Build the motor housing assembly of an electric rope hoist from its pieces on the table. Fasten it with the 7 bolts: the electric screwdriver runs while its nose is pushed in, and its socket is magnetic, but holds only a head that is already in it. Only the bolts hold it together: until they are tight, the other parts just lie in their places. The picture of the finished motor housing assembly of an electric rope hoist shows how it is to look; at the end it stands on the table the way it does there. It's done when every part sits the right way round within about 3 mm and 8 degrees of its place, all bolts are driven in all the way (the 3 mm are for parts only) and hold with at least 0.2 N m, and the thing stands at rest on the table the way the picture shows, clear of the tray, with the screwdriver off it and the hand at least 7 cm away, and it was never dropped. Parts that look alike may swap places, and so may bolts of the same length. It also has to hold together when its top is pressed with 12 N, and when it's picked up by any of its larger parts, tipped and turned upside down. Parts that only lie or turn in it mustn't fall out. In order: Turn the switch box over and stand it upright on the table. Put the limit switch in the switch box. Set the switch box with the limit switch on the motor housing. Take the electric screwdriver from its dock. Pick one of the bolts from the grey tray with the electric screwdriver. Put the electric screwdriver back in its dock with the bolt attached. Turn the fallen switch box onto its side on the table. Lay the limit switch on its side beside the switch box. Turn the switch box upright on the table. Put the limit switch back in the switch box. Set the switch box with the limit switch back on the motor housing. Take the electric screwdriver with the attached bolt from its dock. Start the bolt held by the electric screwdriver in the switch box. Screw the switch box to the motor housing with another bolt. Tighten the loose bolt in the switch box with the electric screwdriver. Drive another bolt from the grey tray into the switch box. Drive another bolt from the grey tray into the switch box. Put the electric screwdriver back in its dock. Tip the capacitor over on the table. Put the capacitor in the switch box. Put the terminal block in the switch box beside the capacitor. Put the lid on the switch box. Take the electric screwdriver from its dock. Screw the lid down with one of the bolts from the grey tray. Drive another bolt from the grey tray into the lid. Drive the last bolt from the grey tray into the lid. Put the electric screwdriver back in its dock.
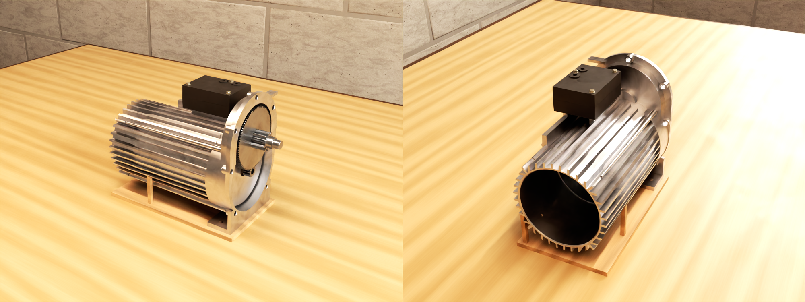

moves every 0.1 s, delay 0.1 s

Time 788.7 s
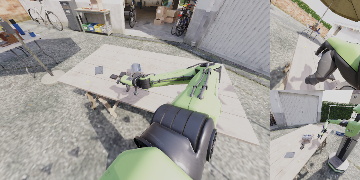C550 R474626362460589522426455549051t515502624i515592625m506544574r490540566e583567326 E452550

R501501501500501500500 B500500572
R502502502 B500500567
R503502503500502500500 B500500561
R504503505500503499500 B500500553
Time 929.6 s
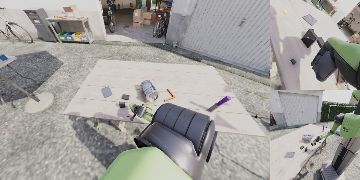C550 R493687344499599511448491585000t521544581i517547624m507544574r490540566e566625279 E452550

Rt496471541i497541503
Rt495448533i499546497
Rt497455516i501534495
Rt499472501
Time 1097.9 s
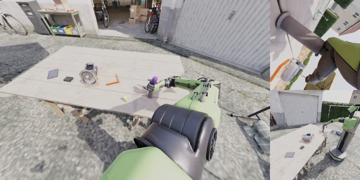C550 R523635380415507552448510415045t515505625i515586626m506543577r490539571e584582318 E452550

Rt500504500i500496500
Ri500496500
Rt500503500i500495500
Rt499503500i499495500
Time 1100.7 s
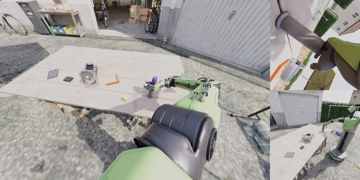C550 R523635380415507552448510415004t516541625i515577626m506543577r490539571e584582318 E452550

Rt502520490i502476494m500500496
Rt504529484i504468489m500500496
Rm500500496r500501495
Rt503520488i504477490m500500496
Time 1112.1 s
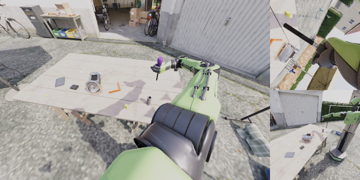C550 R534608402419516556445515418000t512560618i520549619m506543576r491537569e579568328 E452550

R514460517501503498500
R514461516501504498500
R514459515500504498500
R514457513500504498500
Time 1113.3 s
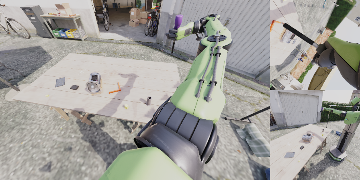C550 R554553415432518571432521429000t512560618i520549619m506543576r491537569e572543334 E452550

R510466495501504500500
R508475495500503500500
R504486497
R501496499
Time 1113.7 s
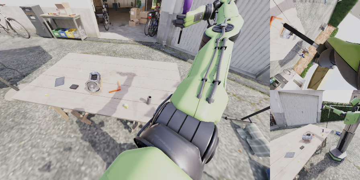C550 R559537413436517575428522434000t512560618i520549619m506543576r491537569e571534333 E452550

hold
hold
R499499499
R499497498
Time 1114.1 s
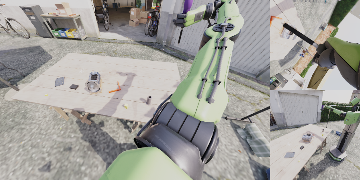C550 R559537414436517575428522434000t512560618i520549619m506543576r491537569e571534333 E452550

R499495498
R499494499500500500500
hold
hold
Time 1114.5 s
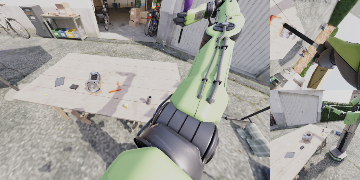C550 R558536413436516575428522434000t512560618i520549619m506543576r491537569e571533333 E452550

hold
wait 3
R499499498 B501500502
R495499499499499500500 B505500507
R488499502499498500500 B511500515
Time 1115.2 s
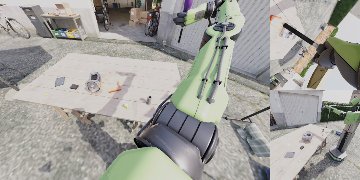C550 R558536413436516575428522434000t512560618i520549619m506543576r491537569e571533333 E452550

R480500505499498499500 B518500521
R477500506499497499500 B524500526
R479500505 B530500531
R482499503500498500500 B535501539
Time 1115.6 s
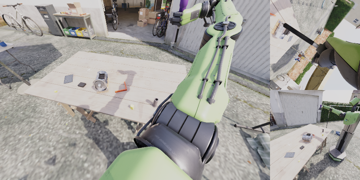C550 R552536415433516573430521431000t512560618i520549619m506543576r491537569e570533333 E452550

R480499502500497500500 B539501546
R477499502500497499500 B543501552
R478499502500498499500 B548502559
R477499501500498500500 B551502566
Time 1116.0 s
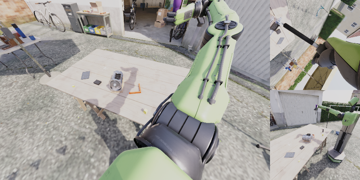C550 R544536416431516570433522429000t512560618i520549619m506543576r491537569e570532333 E452550

R478499500500498500500 B554502570
R483499499500498500500 B556503574
R485498498 B558503578
R485499498500499499500 B559503579
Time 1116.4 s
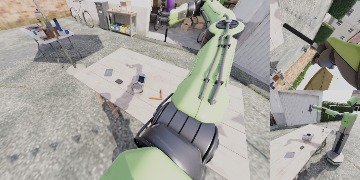C550 R536536417428515568435522427000t512560618i520549619m506543576r491537569e570531332 E452550

R489499498500499499500 B560504581
R492498497 B560504583
B559504580
R500497497 B557504578
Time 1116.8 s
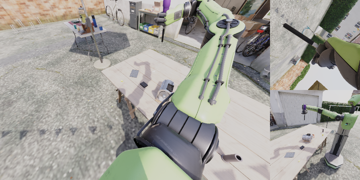C550 R531537417428516567436522426000t512560618i520549619m506543576r491537569e571531332 E452550

R504497496 B556504576
R506498496 B553504572
R509498497499501500500 B550503567
R512497497 B546503561
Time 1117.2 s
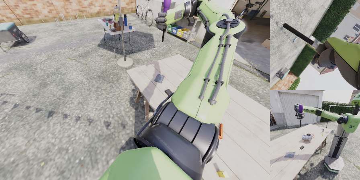C550 R533536417428516567436522426000t512560618i520549619m506543575r491537568e571531332 E452550

R515497496500501500500 B542503556
R515498496500502499500 B537502550
R518497496499502499500 B532502542
R521497495499502500500 B527502536
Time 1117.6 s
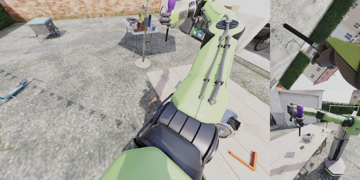C550 R539536416429516569435522428000t512560618i520549619m506543575r491537568e571532332 E452550

R522498494499502500500 B521501527
R525498494499503500500 B515501517
R528497493500504500500 B509501511
R526498492500503500500
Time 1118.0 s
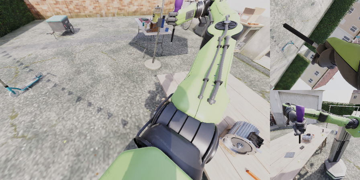C550 R548536415432517571432521430000t512560618i520549619m506543575r491537568e572532332 E452550

R522498492499503500500 B502501499
R519498493499503500500 B505501493
R516499494500503499500 B509501486
R516500495500503499500 B513501478
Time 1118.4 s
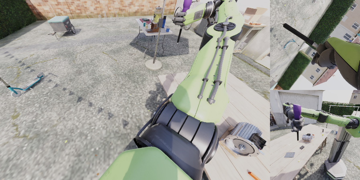C550 R558535413435516575428521434000t512560618i520549619m506543575r491537568e570533334 E452550

R518500493499503499500 B517500470
R521500491499504499500 B521500462
R521499490500504500500 B525500456
R518499491500503500500 B528499449
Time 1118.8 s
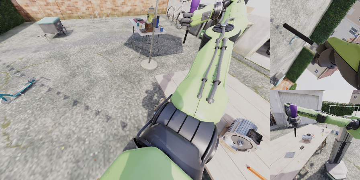C550 R567536410440516578425522437000t512560618i520549619m506543575r491537568e571534333 E452550

R511500496500503500500 B531499441
R505501500500502501500 B534498437
R502501502500502502500m500500497 B537497432
R502501502499502502500 B540497428
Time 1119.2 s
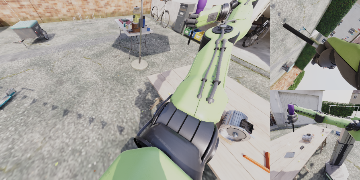C550 R573536408443515581422521441000t512560618i520549619m506543575r491537568e571536334 E452550

R496500482497491502500 B542496427
R494500481m501500497 B545496423
R498499492499497501500 B547496422
B549495420
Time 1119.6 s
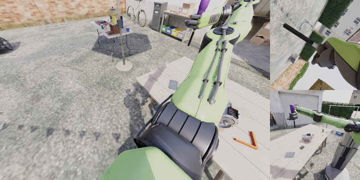C550 R572537404437514576426518436000t511560618i520549619m506543575r491537568e572536333 E452550

B549495417
R500500500500500500500 B551495418
B552494418
R500499499 B553494416
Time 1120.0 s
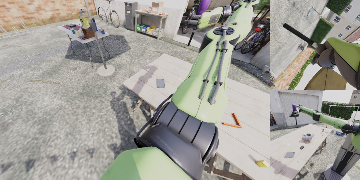C550 R572537404437513576426517435000t511560618i520549619m506543575r491537568e572537333 E452550

B553494418
B553495420
B553495420
Rr500501495 B552495420
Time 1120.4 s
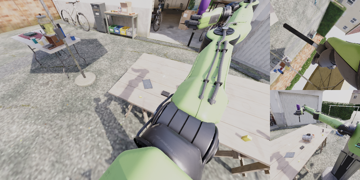C550 R573537404437513576426517435000t511560618i520549619m506543575r491537568e572537333 E452550

B552495420
R500499499 B551495422
B549495424
R499499499499500499500 B547495427
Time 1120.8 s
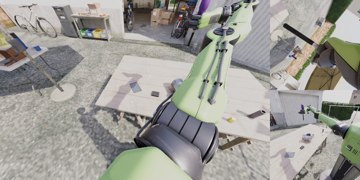C550 R572537404437513576426517435000t511560618i520549619m506543575r491536567e572537333 E452550

R499498499 B546496431
R499498499500500498500 B544496435
R504498518502510497500 B541496437
B538496442
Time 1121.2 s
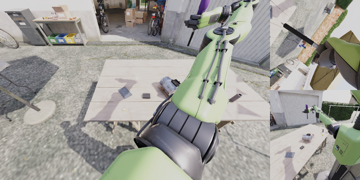C550 R572537404437514576426518435000t511560618i520549619m506543575r491536567e572536333 E452550

R501499503500502498500 B536497448
R499498496499499498500 B534497453
R496497497499498498500 B530498458
R494497498499498498500 B527498464
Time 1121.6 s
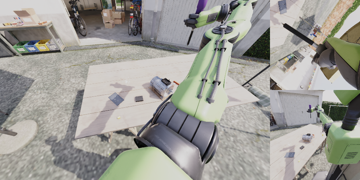C550 R573536409443515581422521441000t511560618i520549619m506543575r491536567e571536333 E452550

R489498502499498498500 B523498470
R486499505500497499500 B520499475
R484499506500497500500 B516499481
R484498504499497500500 B513499485
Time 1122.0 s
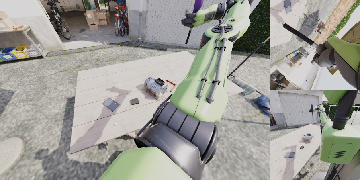C550 R569536410440516579424522438000t511560618i520549619m506543575r491536567e571535333 E452550

R487497503 B509499489
R488498502500498500500 B505499493
R488499502500498500500
R490499501500498500500
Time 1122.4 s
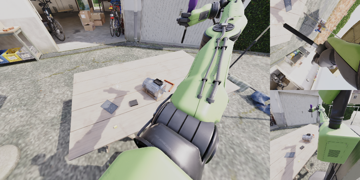C550 R563536412438516576427522436000t511560618i520549619m506543575r491536567e571534333 E452550

R493498501
hold
R498499499
hold
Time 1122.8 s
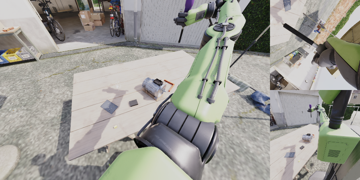C550 R559536413436516575428522434000t511560618i520549619m506543575r491536567e571534333 E452550

R498499499
hold
R497499499499499499500
hold
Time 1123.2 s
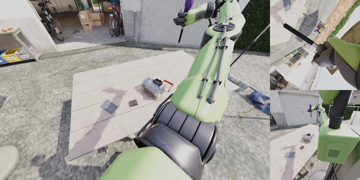C550 R559536413436516575428522434000t511560618i520549619m506543575r491536567e571534333 E452550

R500499499500500500500 B500500500
hold
R500501499
R499503499
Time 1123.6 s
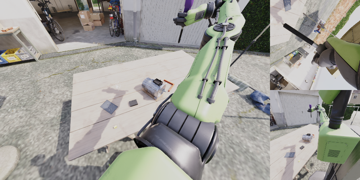C550 R559536413436516575428522434000t511560618i520549619m506543575r491536567e571534333 E452550

R499504499499500499500
R499504499
R499503499499499500500
hold
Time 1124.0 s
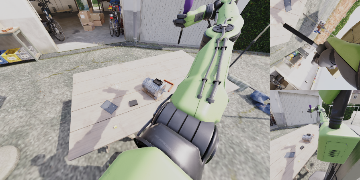C550 R559538414436516575428522434000t511560618i520549619m506543575r491536567e571535333 E452550

hold
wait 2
R499499499
R499505499
R499513499e500514500
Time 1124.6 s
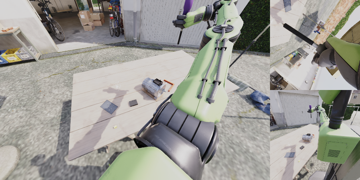C550 R559538414435516575429521433000t511560618i520549619m506543575r491536567e571535333 E452550

R500521499e499523500
R500525499e499529500
R500526499e499530500
R499525498e499530500
